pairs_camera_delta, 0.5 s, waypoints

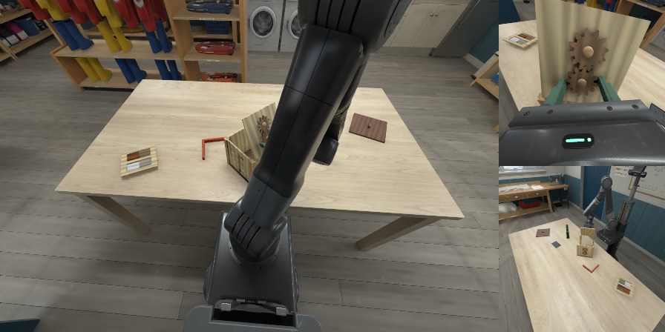R 74 -105 703, -61 -28 74, 66 -71 27, 62. Base. Camera 742, 0 -59 -80

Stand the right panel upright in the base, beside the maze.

position x=+0 y=+4 z=+5 rotation rx=-0.2 ry=-0.4 rz=-0.2 grip=-15 | base forward=+0 left=+0 turn_left=+0.0
